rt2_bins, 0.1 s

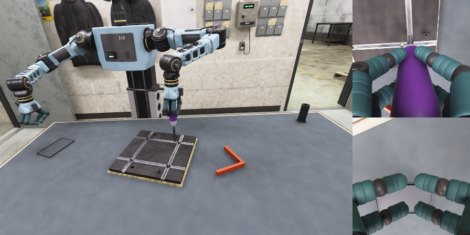R 445 -350 106, 0 0 -100, -100 8 0, 6, tips 19 -11 109, 19 11 109, -19 11 109, -19 -11 109. L 336 356 181, -3 -2 -100, -100 7 3, 7, tips 21 11 129, 19 -13 130, -19 -7 128, -19 10 129. Base. Camera 1052 589 548, -85 -26 -46, -27 96 -5

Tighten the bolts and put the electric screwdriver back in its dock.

0 128 128 128 128 128 128 241 128 128 128 128 128 128 128 128 128 128 128 128 128 128 128 128 128 128 255 128 128 128 128 128 128 128 128 128 128 128 128 128 128 128
